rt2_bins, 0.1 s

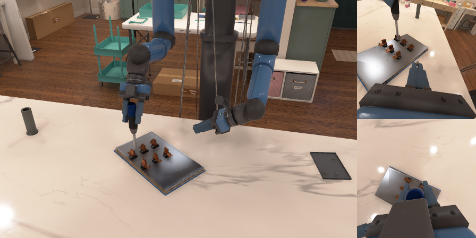R 502 -211 179, 52 1 -85, 0 -100 -1, 35. L 381 -2 99, 1 -88 -48, -100 -1 0, 3. Camera 1369 166 747, -83 -20 -52, -24 97 0

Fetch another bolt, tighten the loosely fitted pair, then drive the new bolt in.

0 128 128 128 128 128 128 254 128 128 128 128 128 128 240
